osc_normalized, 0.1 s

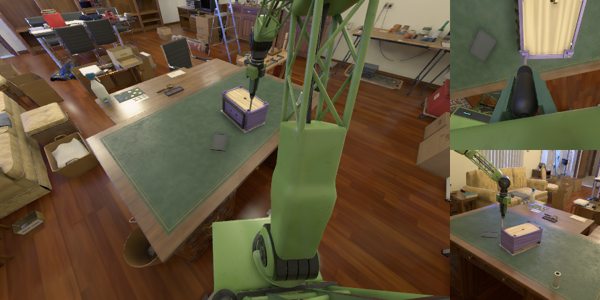R 791 -38 303, 0 0 -100, 67 -74 1, 30. Base. Head -5 50. Camera 17 188 737, 64 -6 -77, -9 -100 0

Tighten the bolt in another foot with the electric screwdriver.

[-0.007, -0.007, -0.002, 0.000, 0.000, 0.000, 0.62, 0.000, 0.000, 0.000, 0.000, 0.000]
